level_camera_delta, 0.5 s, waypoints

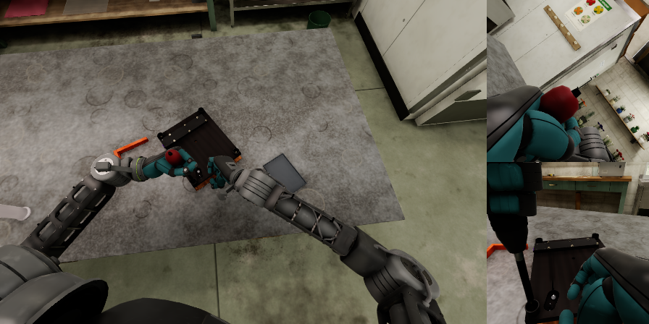R -108 640 195, -54 83 -12, -24 -2 97, 7, tips 18 31 107, 18 63 108, 6 43 74, -10 40 66. L -115 479 149, 84 -2 -55, -55 1 -84, 0, tips 35 -64 103, 20 -38 68, 6 -37 68, -9 -34 62. Base. Camera 738, 0 93 36, 100 0 0

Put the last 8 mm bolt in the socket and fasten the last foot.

R497502499500500491501t500500501i500500500m500500500r500500500 L500508501501500501500t499498499i501492488m499493489r499492493 B500500500
